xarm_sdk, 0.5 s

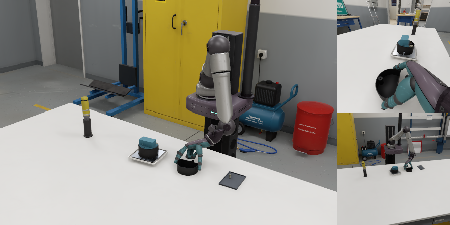R 497 163 28, 58 6 -81, 14 -99 2, 96, tips 15 -9 124, 24 104 125, 6 102 125, -10 40 66, -21 39 59. Base. Camera 1727 956 880, -74 -55 -38, -60 80 1
arm.set_servo_cartesian([496.5, 162.8, 27.7, 178.6, -35.8, 8.7])
arm.set_gripper_position(850)
arm.move_thumb(15.2, -9.3, 123.7)
arm.move_index(24.4, 103.9, 124.9)
arm.move_middle(6.0, 102.1, 125.1)
arm.move_ring(-9.8, 40.0, 65.7)
arm.move_little(-21.3, 39.4, 59.2)
base.move(0.0, 0.0, 0.0)

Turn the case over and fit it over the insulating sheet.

arm.set_servo_cartesian([496.7, 163.0, 27.4, 178.7, -35.8, 8.8])
arm.set_gripper_position(674)
arm.move_thumb(15.0, 11.2, 125.9)
arm.move_index(23.7, 96.6, 127.1)
arm.move_middle(5.9, 91.4, 125.1)
arm.move_ring(-9.8, 40.0, 62.7)
arm.move_little(-21.3, 39.4, 57.2)
base.move(0.0, 0.1, 0.0)
